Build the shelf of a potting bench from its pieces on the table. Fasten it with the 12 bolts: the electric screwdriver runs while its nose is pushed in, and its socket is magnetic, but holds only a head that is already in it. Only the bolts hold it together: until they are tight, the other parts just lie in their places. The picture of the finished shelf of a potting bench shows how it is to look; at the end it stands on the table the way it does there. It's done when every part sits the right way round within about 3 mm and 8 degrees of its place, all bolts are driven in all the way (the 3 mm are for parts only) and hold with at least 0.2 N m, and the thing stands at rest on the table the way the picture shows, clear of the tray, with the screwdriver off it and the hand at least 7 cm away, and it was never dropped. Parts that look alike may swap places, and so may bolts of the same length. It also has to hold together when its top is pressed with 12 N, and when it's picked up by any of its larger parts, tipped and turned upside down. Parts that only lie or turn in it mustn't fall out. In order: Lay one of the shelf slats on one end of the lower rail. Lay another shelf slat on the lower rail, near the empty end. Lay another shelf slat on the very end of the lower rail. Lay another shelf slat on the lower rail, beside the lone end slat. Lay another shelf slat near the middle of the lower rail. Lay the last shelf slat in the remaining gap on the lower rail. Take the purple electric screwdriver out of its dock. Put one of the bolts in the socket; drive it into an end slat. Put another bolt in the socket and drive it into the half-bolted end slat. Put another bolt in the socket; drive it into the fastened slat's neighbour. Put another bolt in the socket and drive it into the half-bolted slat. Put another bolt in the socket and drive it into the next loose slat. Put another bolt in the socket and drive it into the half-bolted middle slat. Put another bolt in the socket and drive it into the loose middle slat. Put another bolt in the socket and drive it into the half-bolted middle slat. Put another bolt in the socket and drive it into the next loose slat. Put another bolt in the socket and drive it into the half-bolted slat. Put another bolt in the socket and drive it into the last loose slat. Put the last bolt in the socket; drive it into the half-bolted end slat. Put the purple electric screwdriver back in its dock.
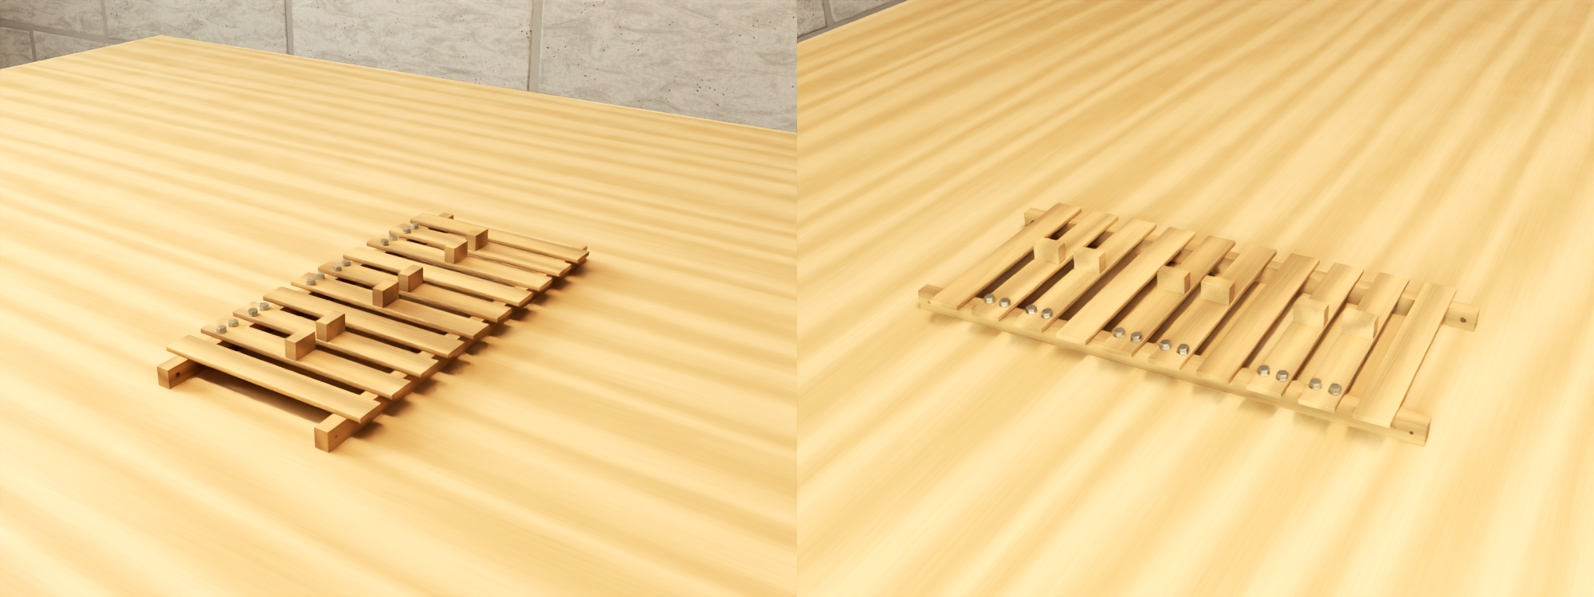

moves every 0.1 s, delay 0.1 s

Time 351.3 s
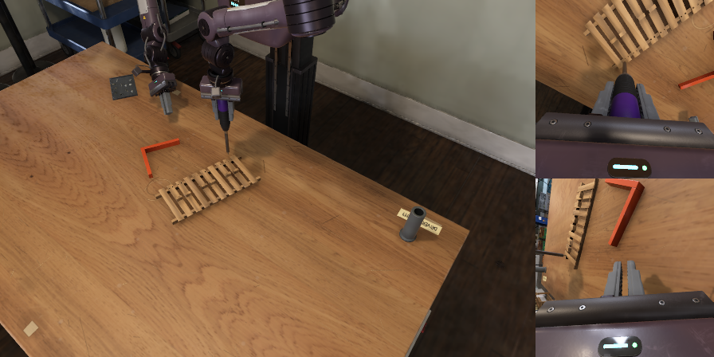C548 R414726533522560423435568534007e393620624 L470691483500600500401500514031e522588442

R474500526517520481500
R474499526517521483500 L501498500500500501500
R473499527517522483500 L501498500
R473500527516523484500
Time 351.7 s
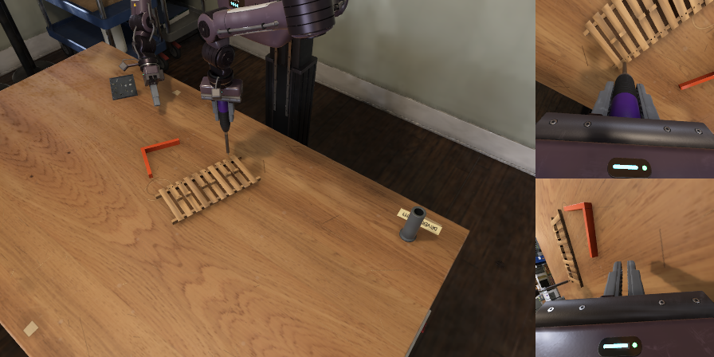C548 R402726545519572433472569567007e395610628 L470692483500600500401500514031e522589442

R473501527516523485500
R473501527516524486500
R473500526515525487500
R473500526515526487500
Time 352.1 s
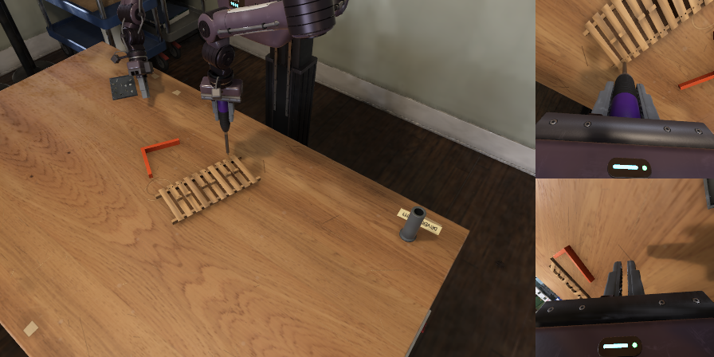C548 R389727557515583446515552584007e397604630 L470692483500600500401500514031e522589442

R473499527515527488500e504498505
R474499527514528490500
R474500526514528491500
R474500527514528492500
